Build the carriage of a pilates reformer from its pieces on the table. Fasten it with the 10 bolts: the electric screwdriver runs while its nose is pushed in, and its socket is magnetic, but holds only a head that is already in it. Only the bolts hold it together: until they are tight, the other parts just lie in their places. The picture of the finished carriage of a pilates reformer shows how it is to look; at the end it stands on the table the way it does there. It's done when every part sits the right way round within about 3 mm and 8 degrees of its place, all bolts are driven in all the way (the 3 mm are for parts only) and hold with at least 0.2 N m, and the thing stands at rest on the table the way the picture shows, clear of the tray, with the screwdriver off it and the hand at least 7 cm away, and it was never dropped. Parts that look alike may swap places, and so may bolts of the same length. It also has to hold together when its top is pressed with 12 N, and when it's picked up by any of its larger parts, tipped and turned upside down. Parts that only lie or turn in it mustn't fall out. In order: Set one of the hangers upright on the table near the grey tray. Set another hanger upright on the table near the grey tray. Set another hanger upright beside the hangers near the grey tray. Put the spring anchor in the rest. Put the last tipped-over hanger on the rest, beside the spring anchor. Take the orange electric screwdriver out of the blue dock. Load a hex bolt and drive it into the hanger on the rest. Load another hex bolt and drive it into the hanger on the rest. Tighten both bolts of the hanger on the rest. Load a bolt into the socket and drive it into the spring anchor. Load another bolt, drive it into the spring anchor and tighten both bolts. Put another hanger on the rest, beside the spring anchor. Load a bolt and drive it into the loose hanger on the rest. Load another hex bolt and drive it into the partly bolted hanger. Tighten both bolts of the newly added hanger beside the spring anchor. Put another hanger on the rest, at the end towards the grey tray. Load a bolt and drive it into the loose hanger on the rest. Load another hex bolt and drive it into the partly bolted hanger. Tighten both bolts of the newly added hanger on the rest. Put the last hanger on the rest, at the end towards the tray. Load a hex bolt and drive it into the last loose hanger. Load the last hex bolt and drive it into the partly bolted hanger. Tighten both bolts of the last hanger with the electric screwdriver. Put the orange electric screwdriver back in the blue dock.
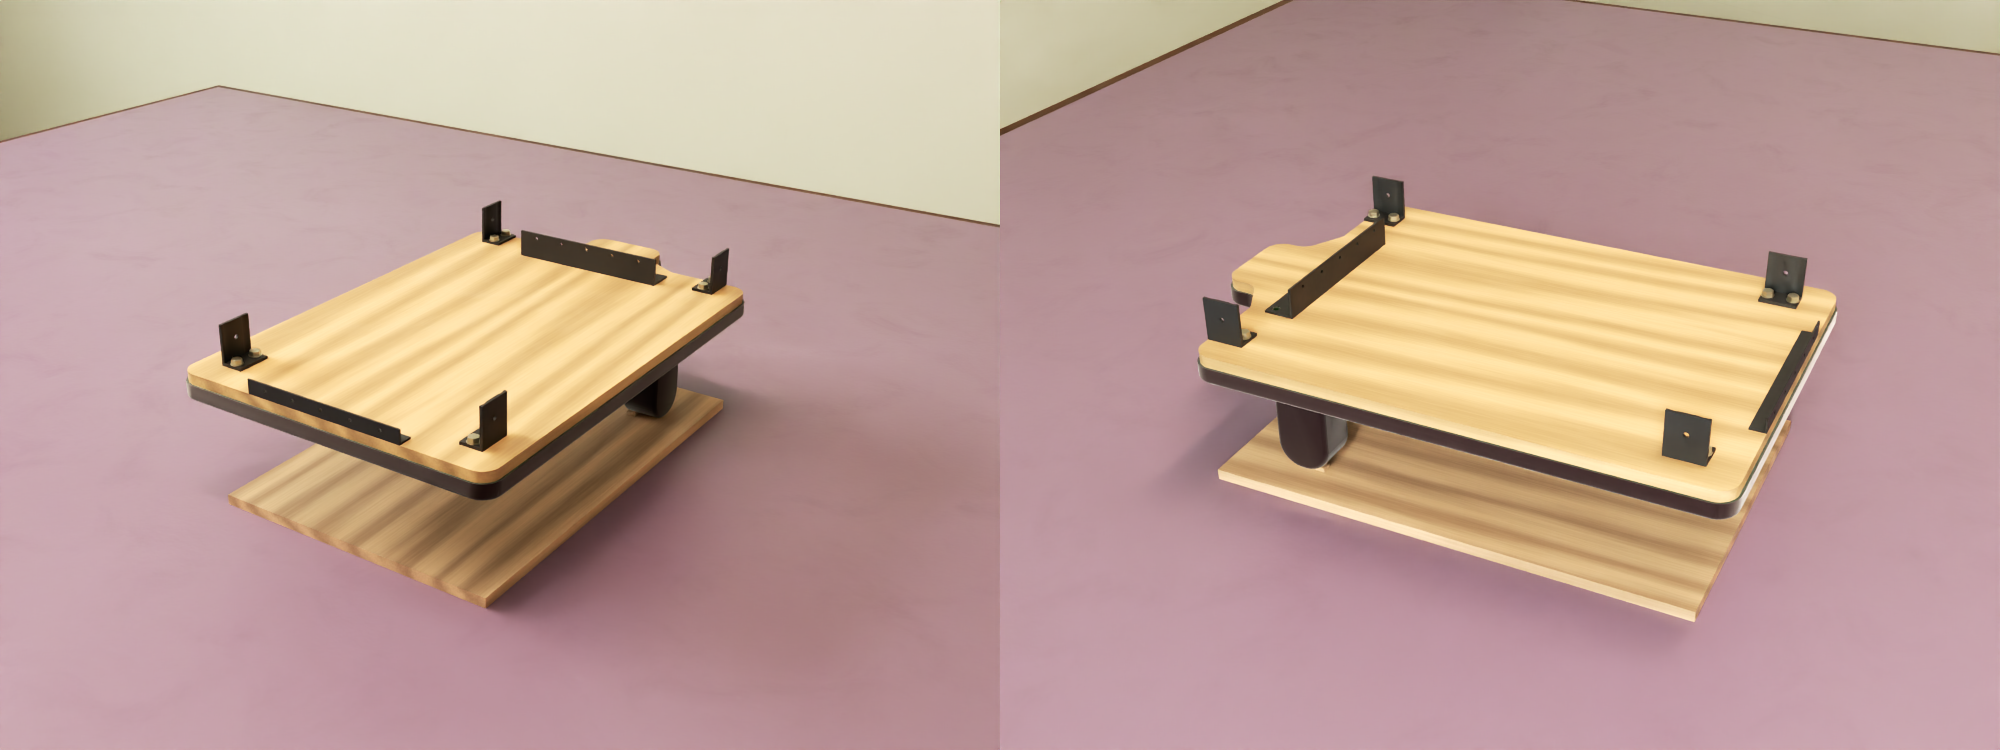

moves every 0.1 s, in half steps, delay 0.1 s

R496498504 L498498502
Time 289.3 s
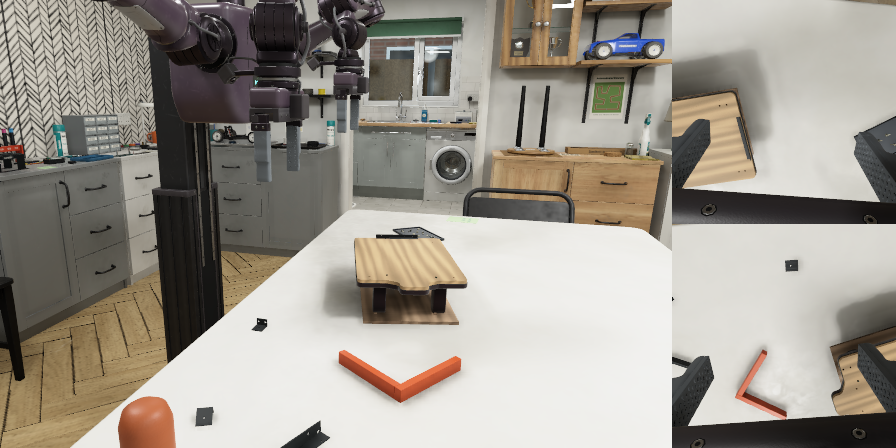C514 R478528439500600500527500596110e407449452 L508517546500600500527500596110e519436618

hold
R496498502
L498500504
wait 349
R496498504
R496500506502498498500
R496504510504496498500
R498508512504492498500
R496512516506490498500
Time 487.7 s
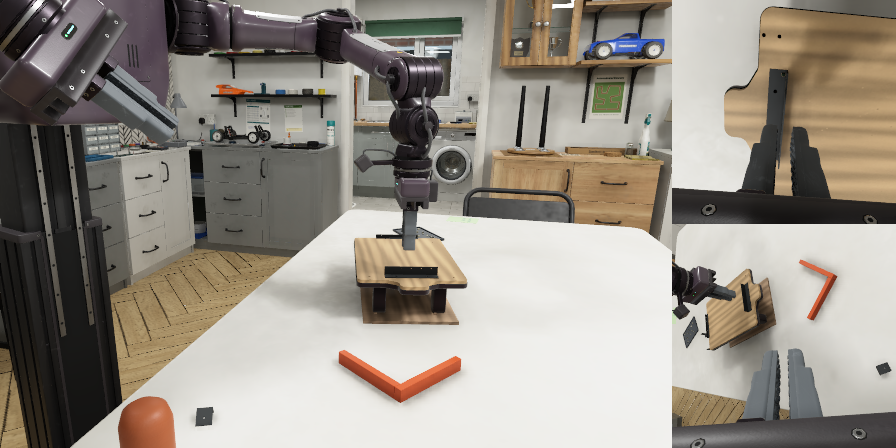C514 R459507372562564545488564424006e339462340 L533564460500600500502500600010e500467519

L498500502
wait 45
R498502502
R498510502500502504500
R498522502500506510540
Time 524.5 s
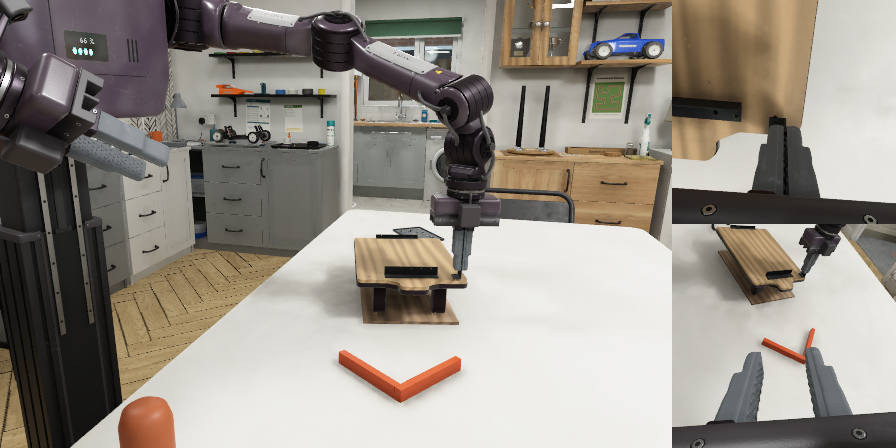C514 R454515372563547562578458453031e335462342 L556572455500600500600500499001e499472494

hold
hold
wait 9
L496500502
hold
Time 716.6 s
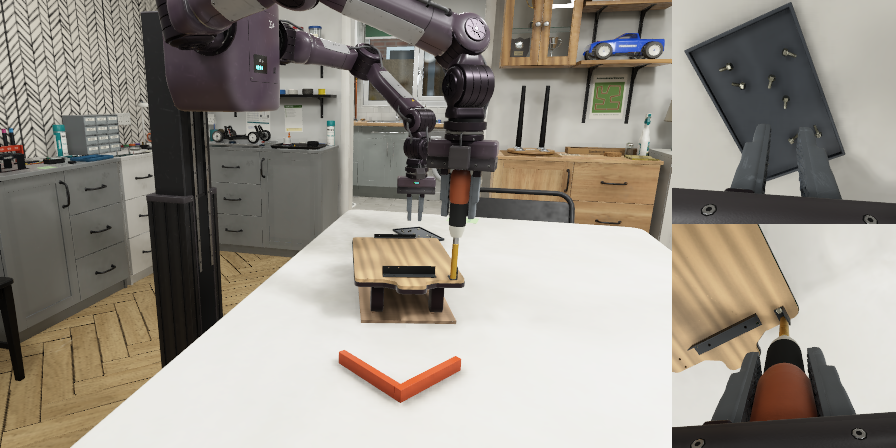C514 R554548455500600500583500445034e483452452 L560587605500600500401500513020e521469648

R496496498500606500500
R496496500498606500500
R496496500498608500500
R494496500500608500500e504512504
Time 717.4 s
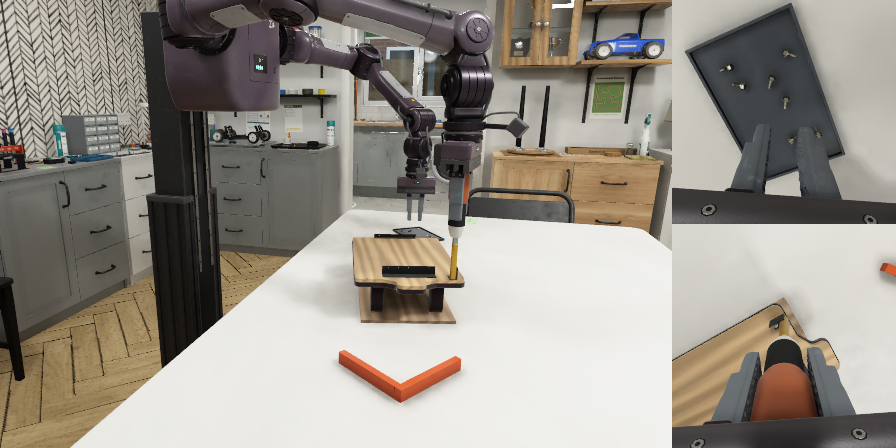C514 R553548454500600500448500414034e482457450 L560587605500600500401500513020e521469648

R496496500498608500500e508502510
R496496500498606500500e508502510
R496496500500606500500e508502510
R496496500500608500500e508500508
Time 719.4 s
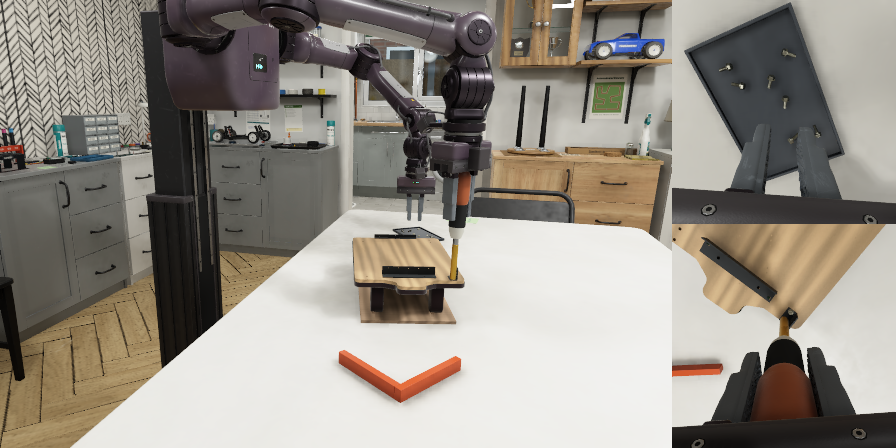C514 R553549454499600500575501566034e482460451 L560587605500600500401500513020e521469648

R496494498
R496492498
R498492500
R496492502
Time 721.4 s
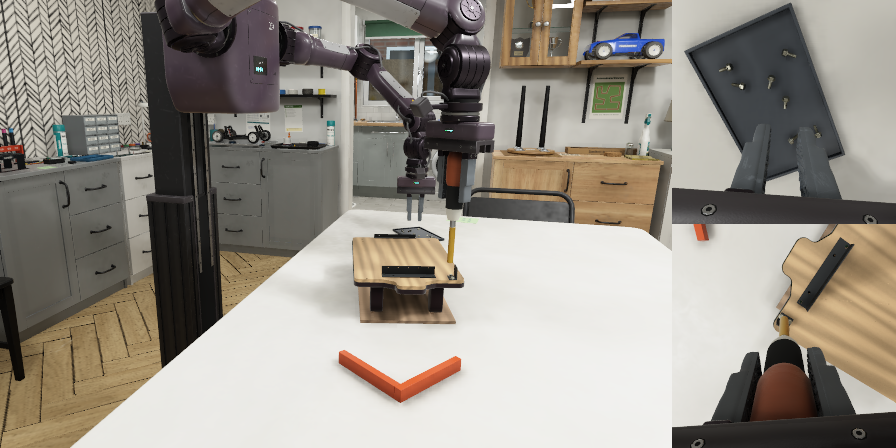C514 R551540454499600499427500569034e480444451 L560587605500600500401500513020e521469648

R490490504500412500500e500498500
R490492504500410500500
R490496500500416500500e502500500
R494496500500448500500
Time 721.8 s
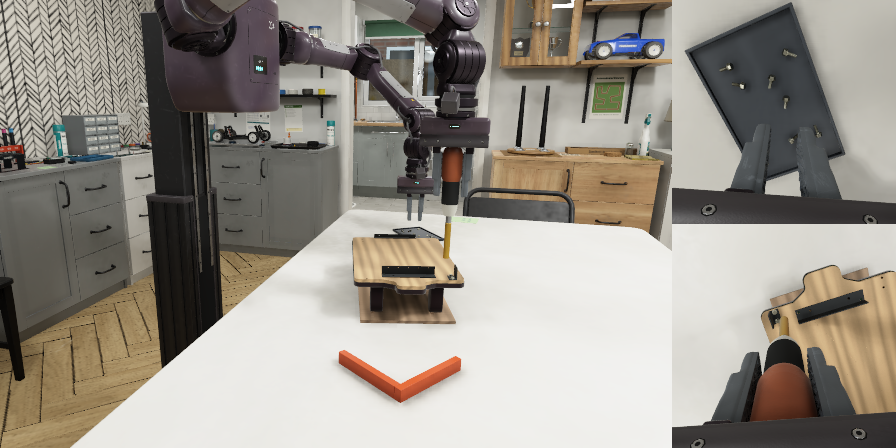C514 R549539455500600499400500509034e479443450 L560587605500600500401500513020e521469648

hold
hold
hold
hold
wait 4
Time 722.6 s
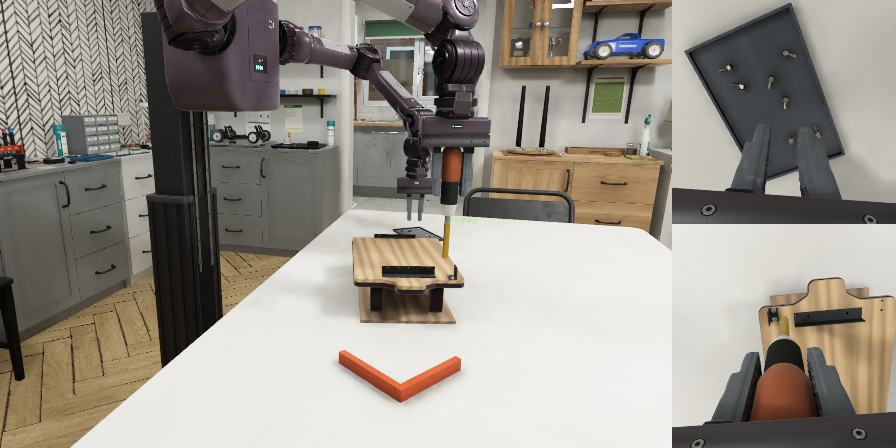C514 R549539455500600499400500502034e479443450 L560587605500600500401500513020e521469648

R496496500500498500500
hold
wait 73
R498498502
R500500504
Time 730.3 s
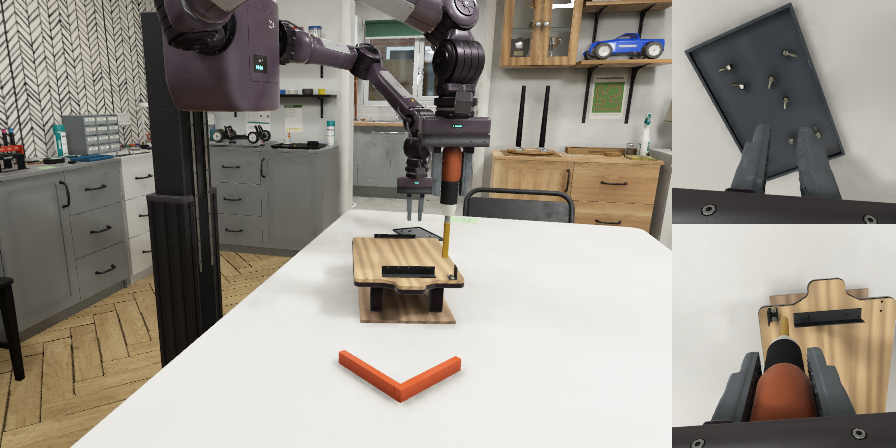C514 R549539455500600499400500501034e479443450 L560587605500600500401500513020e521469648

R504504506
R510508508
R512512510
R508512508
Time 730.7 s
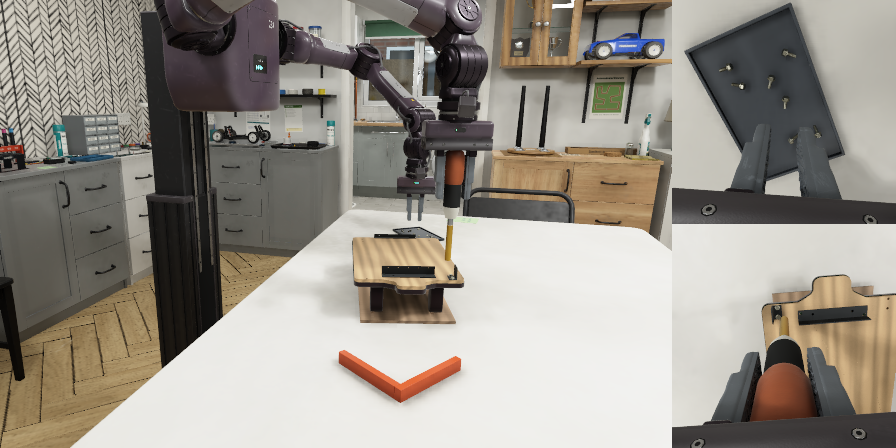C514 R552541457499600499400499501034e481444452 L560587605500600500401500513020e521469648

R504512504
R500512502
R498512500
R498512500e506524502
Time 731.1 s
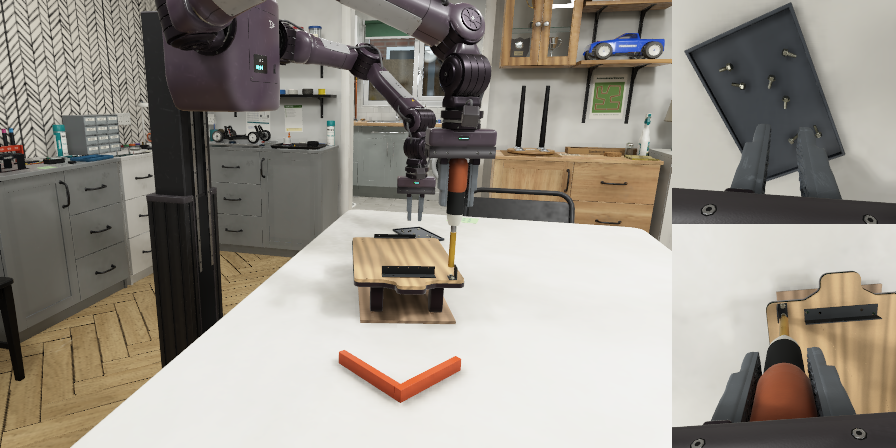C514 R553545457500600499400500501034e483447453 L560587605500600500401500513020e521469648

R498510500
hold
R496500502
R496498502
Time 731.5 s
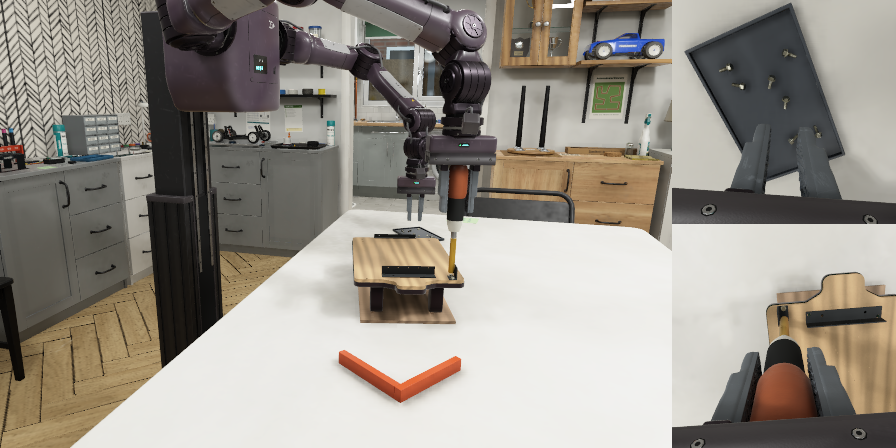C514 R553547457500600499400500501034e483449453 L560587605500600500401500513020e521469648

hold
hold
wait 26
R496500500
R496504500
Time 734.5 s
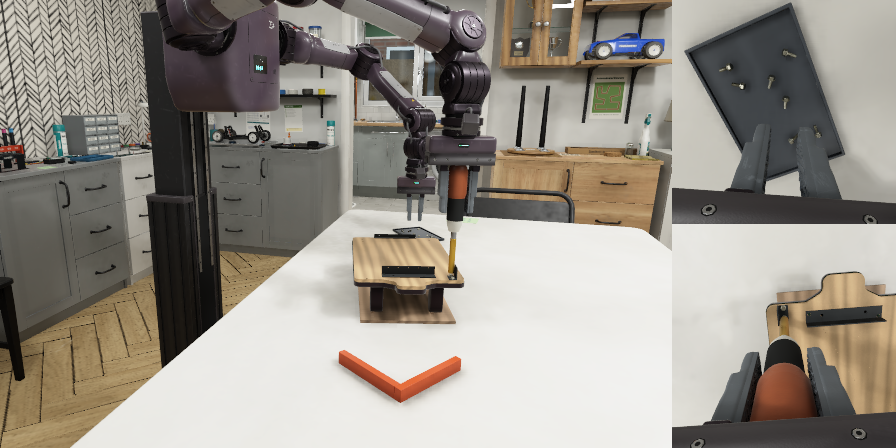C514 R553547457500600499400500501034e483449453 L560587605500600500401500513020e521469648

R496512498
R496516500
R496512500
R496504500
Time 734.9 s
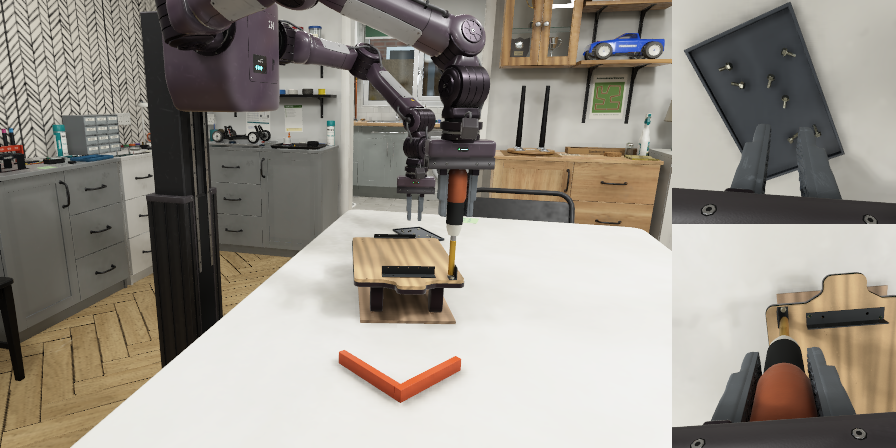C514 R553548457500600498400500501034e483450453 L560587605500600500401500513020e521469648

R498502500
R498500500
R496498500
R496498500
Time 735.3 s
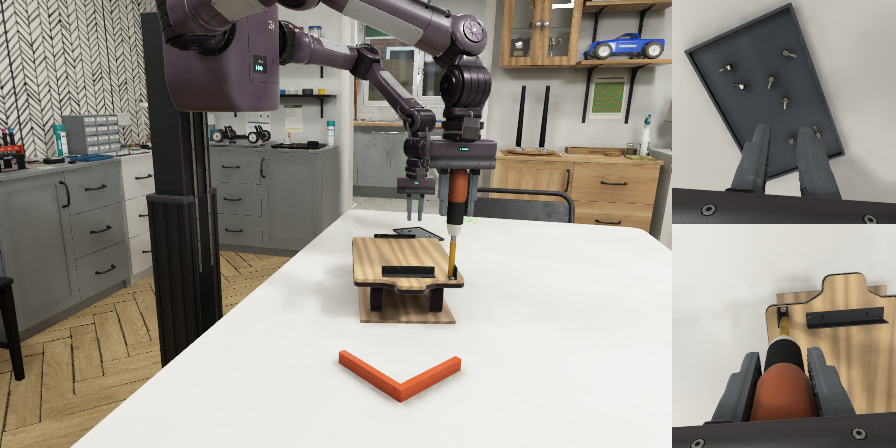C514 R553548457499600499400499501034e483450453 L560587605500600500401500513020e521469648

R496498500
hold
hold
hold
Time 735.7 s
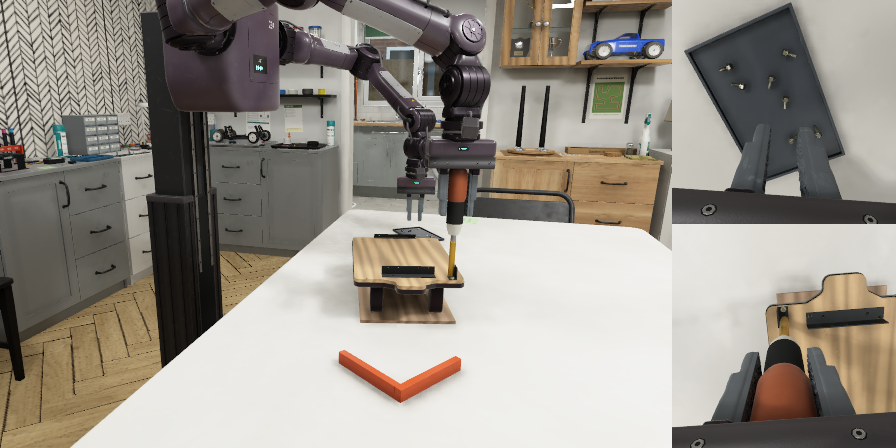C514 R553548457499600499400500501034e483450453 L560587605500600500401500513020e521469648

hold
hold
hold
hold
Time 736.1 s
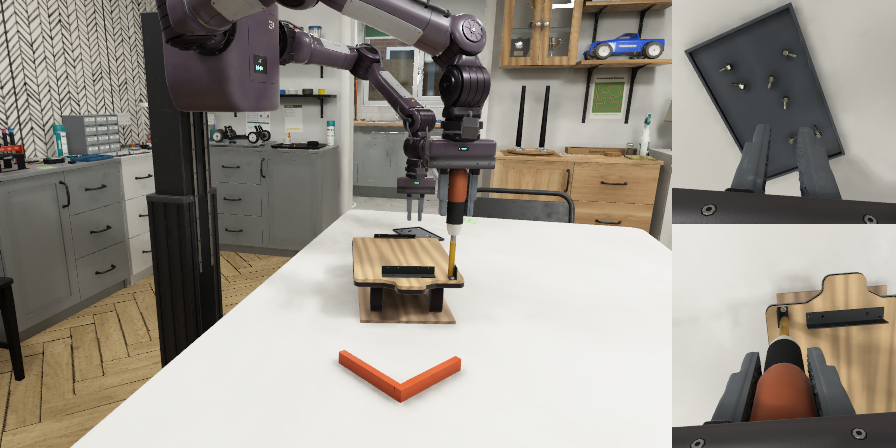C514 R553548457499600499400499501034e483450453 L560587605500600500401500513020e521469648

hold
hold
hold
R496500500
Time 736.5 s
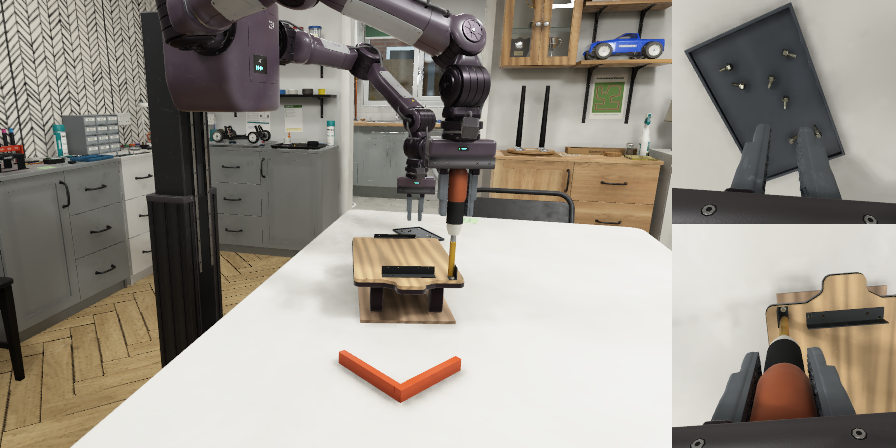C514 R553548457499600499400500501034e483450453 L560587605500600500401500513020e521469648

R496510500
R496520498
R496510498
R496496498
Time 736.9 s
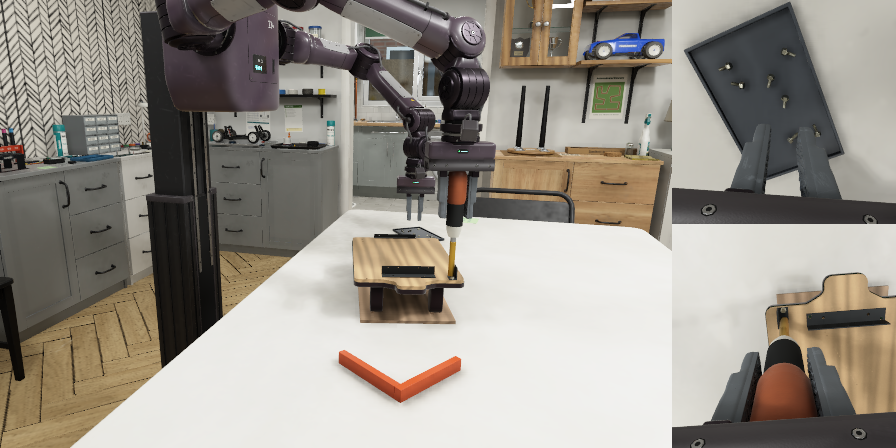C514 R553549457500600499400500501034e483451453 L560587605500600500401500513020e521469648

R496494498
R496496498
hold
R494500500
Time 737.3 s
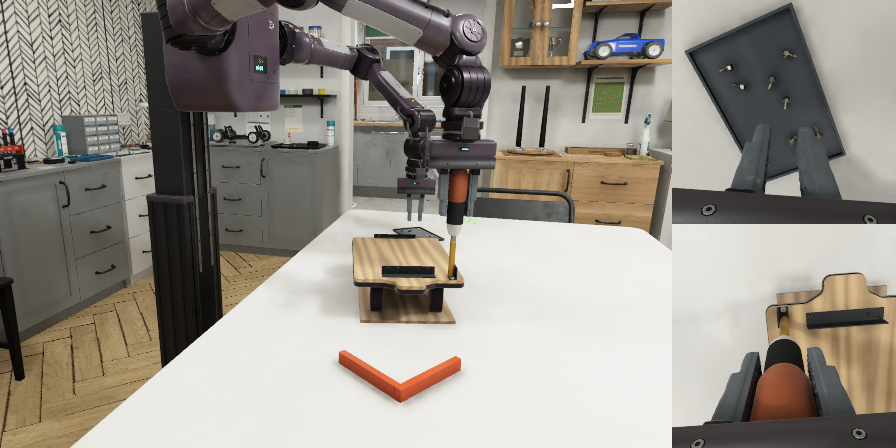C514 R553548457499600499400499501034e483450453 L560587605500600500401500513020e521469648

R496510500
R496518500
R496508500500500500500
R496494500
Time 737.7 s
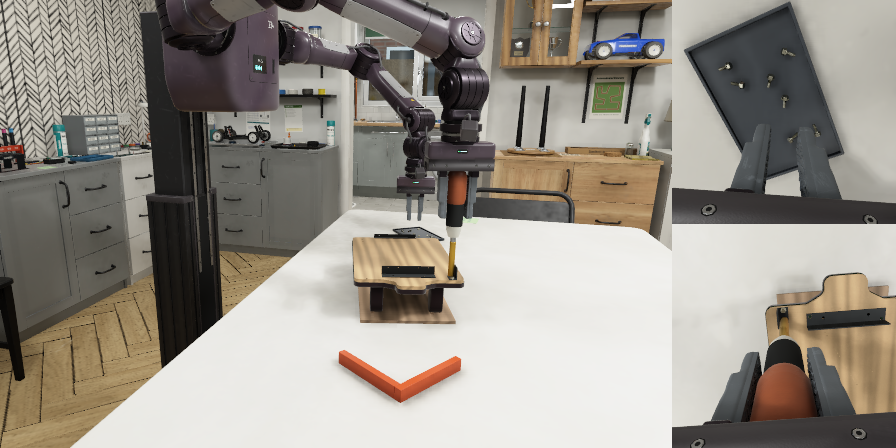C514 R553549457500600499400500501034e483451453 L560587605500600500401500513020e521469648

R496492500
R496496500
hold
R496498502
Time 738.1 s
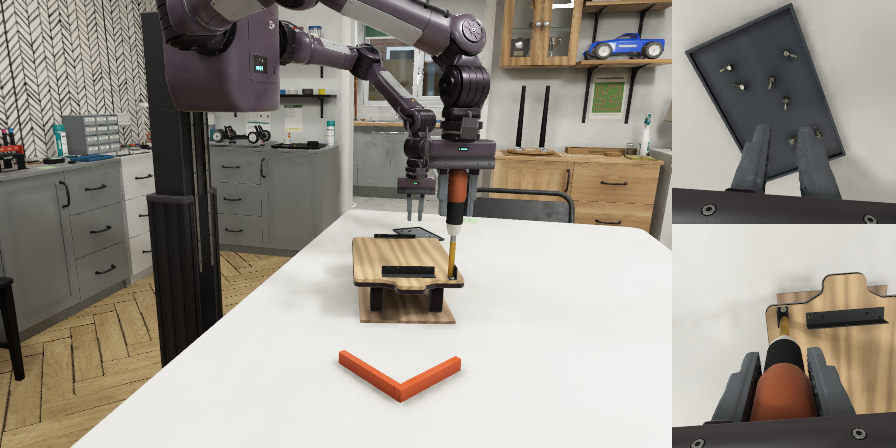C514 R553548457500600499400500501034e483450452 L560587605500600500401500513020e521469648

R496510500
R496518500
R496508500
R498494498
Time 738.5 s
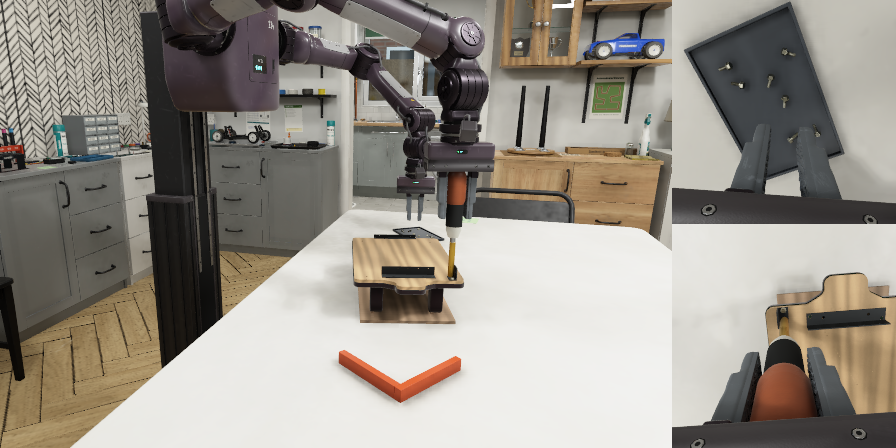C514 R553549457500600498400500501034e483451453 L560587605500600500401500513020e521469648

R498492498
R498492498
hold
R496494500
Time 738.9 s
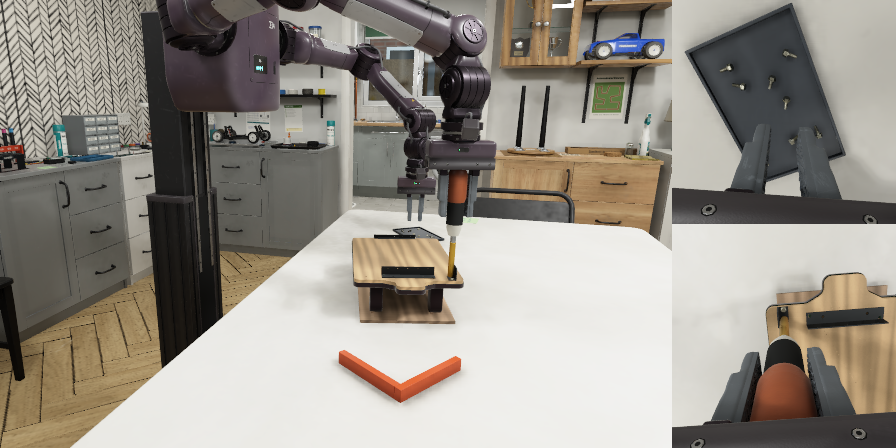C514 R553548457499600499400499501034e483451453 L560587605500600500401500513020e521469648

hold
hold
hold
hold
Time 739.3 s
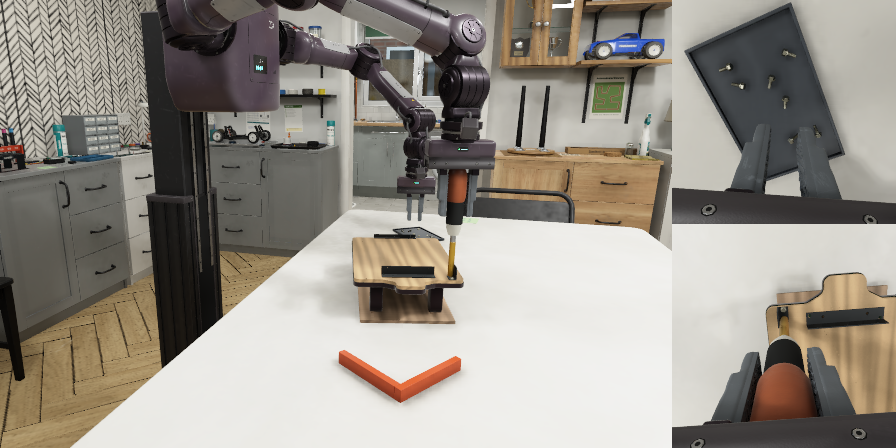C514 R553548457500600499400500501034e483451452 L560587605500600500401500513020e521469648

hold
R496504500
R498516500
R498518500
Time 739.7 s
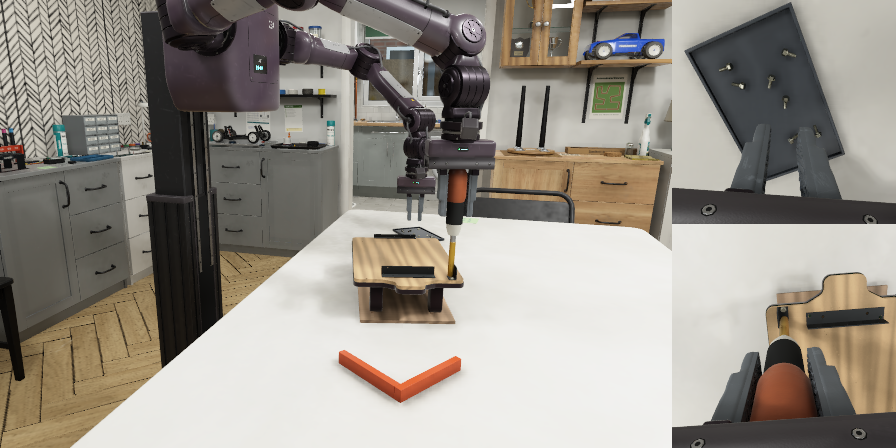C514 R553549457500600499400500501034e483451453 L560587605500600500401500513020e521469648

R498508500
R498498498
R498494498
R498492498
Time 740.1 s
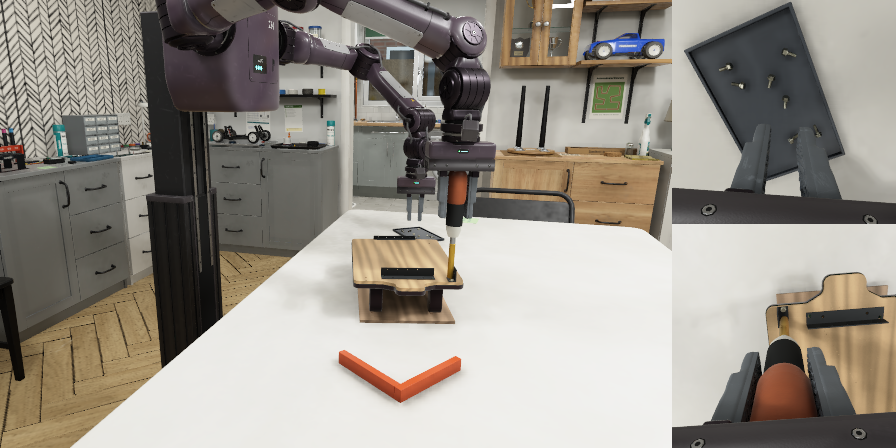C514 R553549457499600499400499501034e483451453 L560587605500600500401500513020e521469648

R498490500
hold
hold
hold
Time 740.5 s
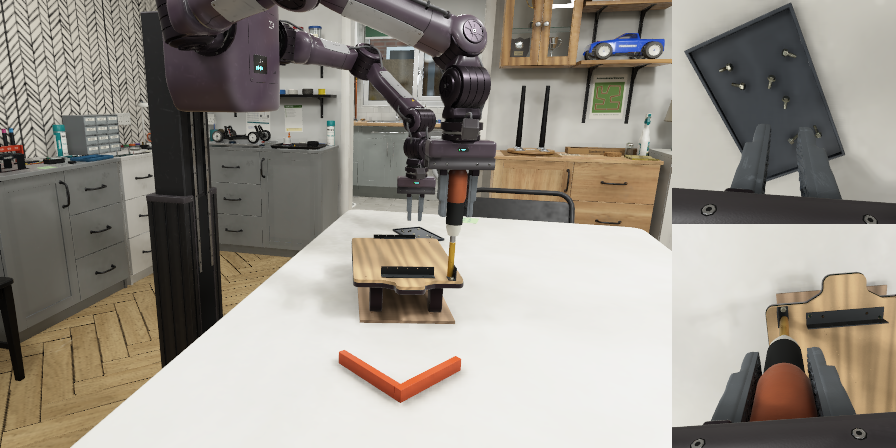C514 R553548457499600499400499501034e483451453 L560587605500600500401500513020e521469648

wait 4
R498500500
R498514500
R498522500
R498514498
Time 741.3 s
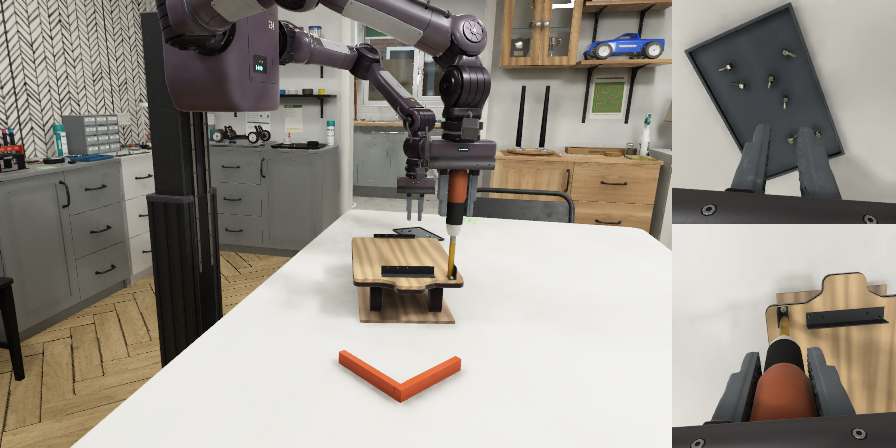C514 R553549457499600499400499501034e483451453 L560587605500600500401500513020e521469648

R496504498
R498496498
R498494498
R498494498
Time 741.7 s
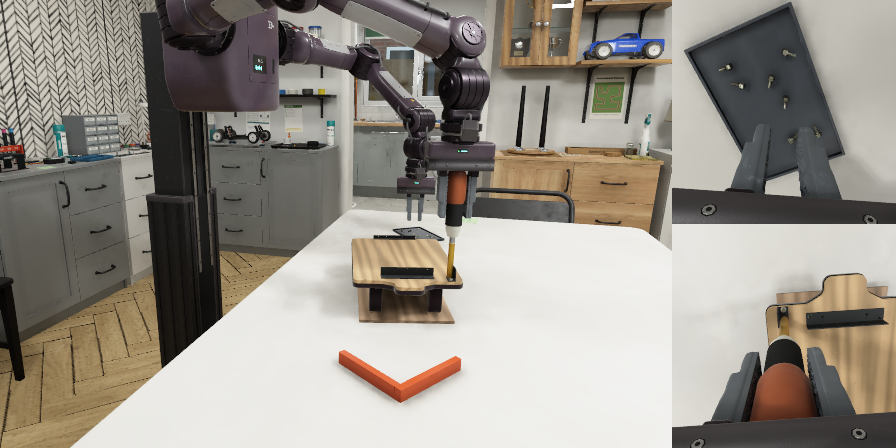C514 R553549457499600499400499501034e483451453 L560587605500600500401500513020e521469648

R498494500
hold
hold
hold
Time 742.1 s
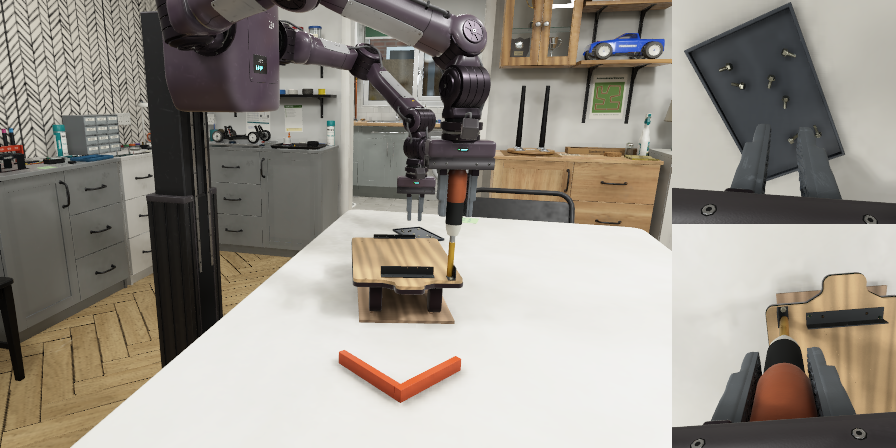C514 R553548457499600499400499501034e483451453 L560587605500600500401500513020e521469648

hold
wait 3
R498508498
R498522500
hold
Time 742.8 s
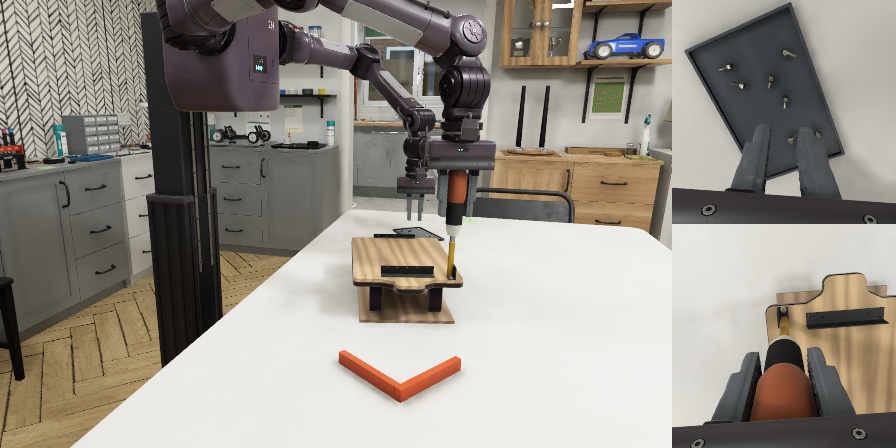C514 R553549457499600499400499501034e483451453 L560587605500600500401500513020e521469648

R498508500
R498498498
R500492496
R500492498
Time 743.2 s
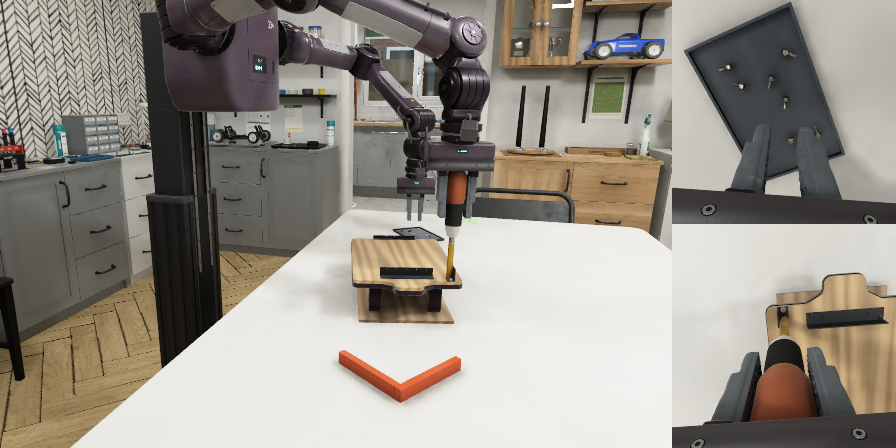C514 R553549457499600499400499501034e483452453 L560587605500600500401500513020e521469648

R498492498
R498492500
hold
hold
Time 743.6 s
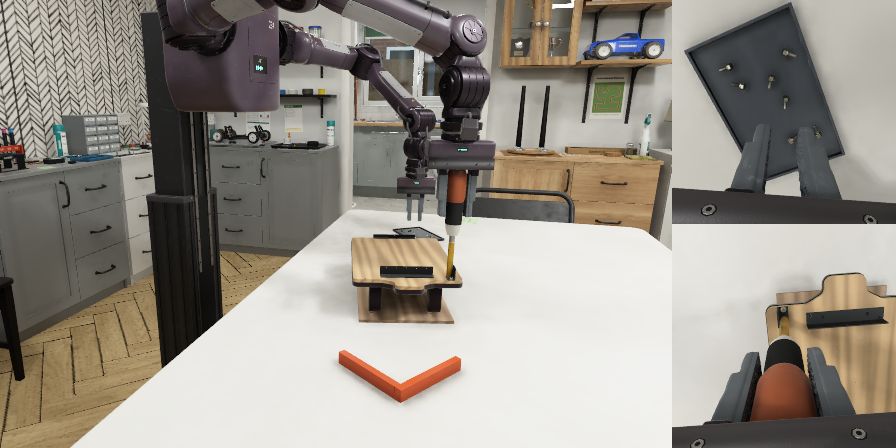C514 R553548457499600499400499501034e483451453 L560587605500600500401500513020e521469648

hold
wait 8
R498494498
R498492498500492498500
R498492498500480498500
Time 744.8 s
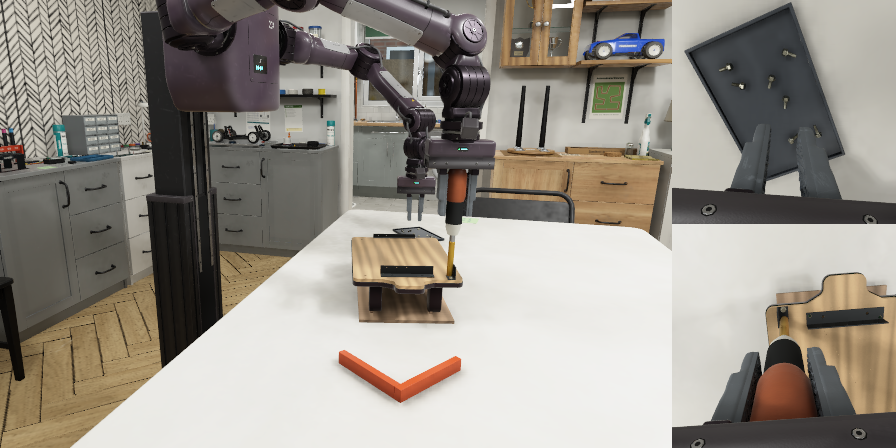C514 R553548457499600500400499500034e483451452 L560587605500600500401500513020e521469648

R498490498498488498500
R496490500498510498500
R496492500500518498500
hold
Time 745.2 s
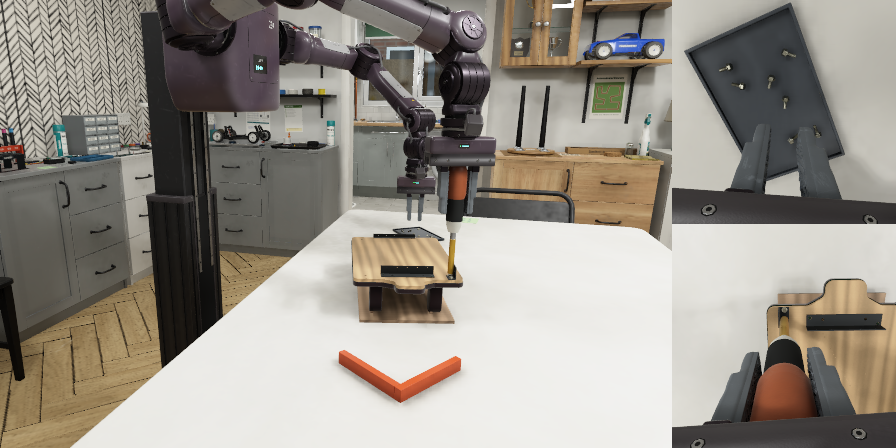C514 R553546457500600499400500498034e482450452 L560587605500600500401500513020e521469648

hold
R498498498
R496498494
R496498490
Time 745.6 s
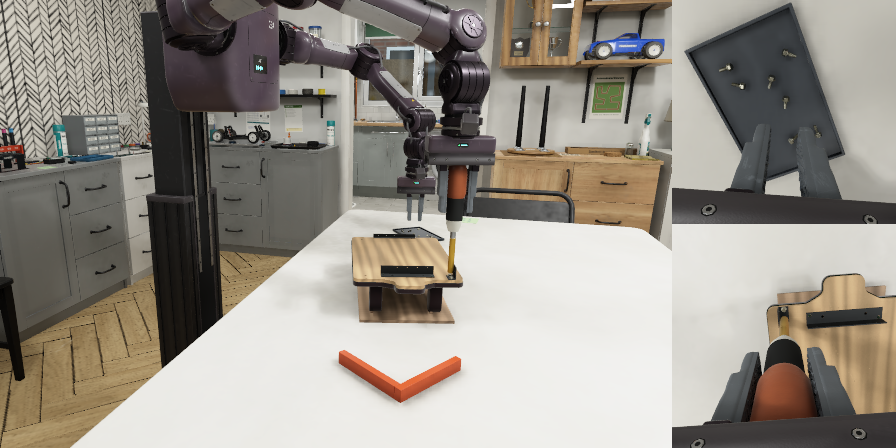C514 R553546457500600499400500501034e482450452 L560587605500600500401500513020e521469648

R494498488
R494496488
R496496492
hold
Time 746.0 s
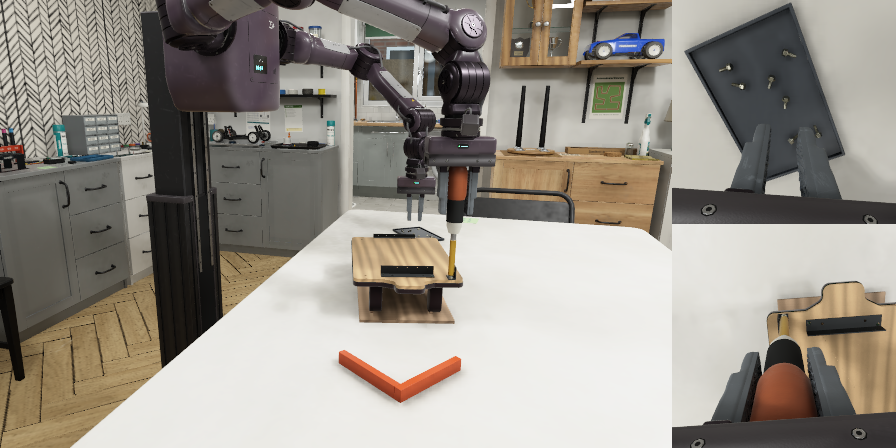C514 R552547454500600499400500501034e481450451 L560587605500600500401500513020e521469648

hold
hold
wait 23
R496498500
R496502500
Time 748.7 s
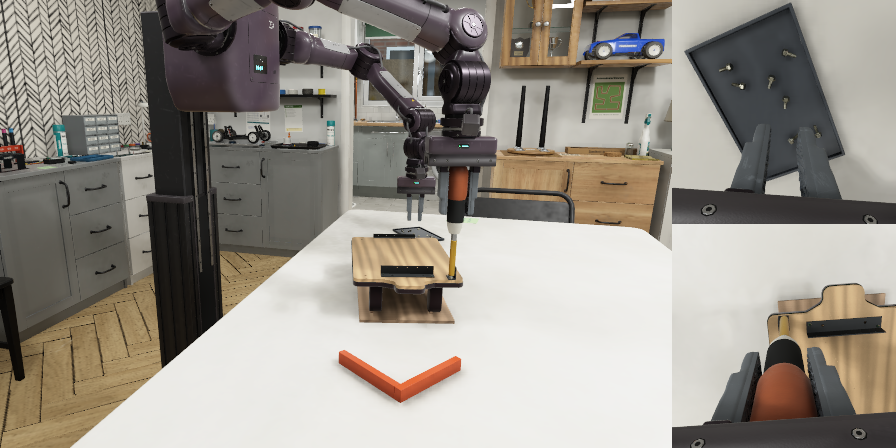C514 R552547454500600499400500501034e481451451 L560587605500600500401500513020e521469648

R496508502e510504512
R496516502
R496512500
R496506500
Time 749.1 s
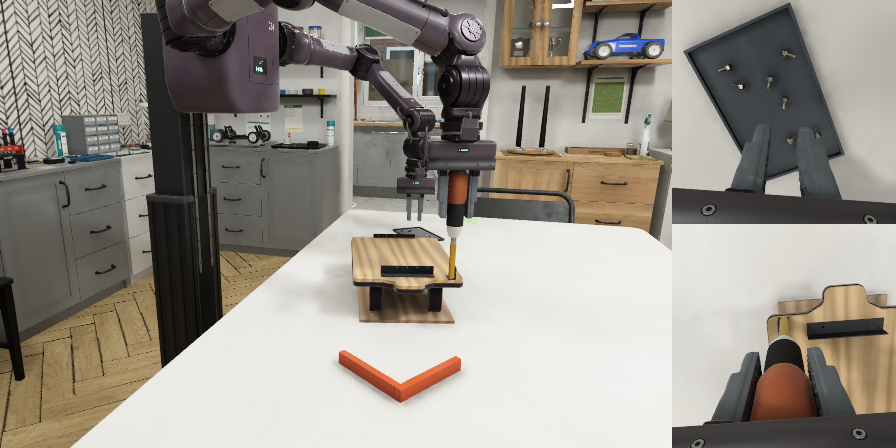C514 R552548454500600499400500500034e482451452 L560587605500600500401500513020e521469648

R496502500
R498500498
R498498498
R496496498
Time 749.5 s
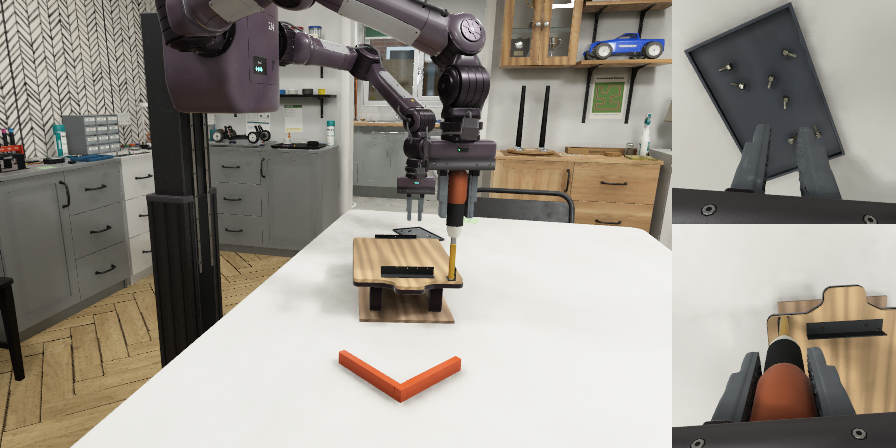C514 R553548454500600499400500501034e482451452 L560587605500600500401500513020e521470648

hold
hold
hold
hold
